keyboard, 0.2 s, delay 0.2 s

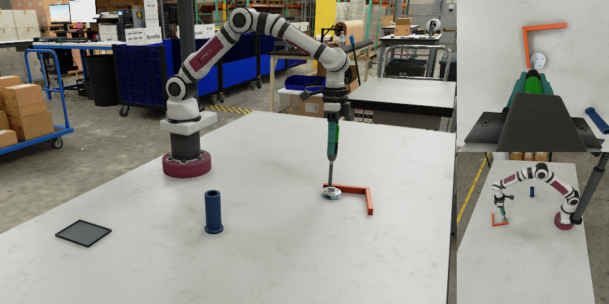R 288 363 982, 3 100 -2, -43 0 -90, 27. Camera 504, -1 35 94, 100 3 0

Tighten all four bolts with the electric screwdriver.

> r2 x27
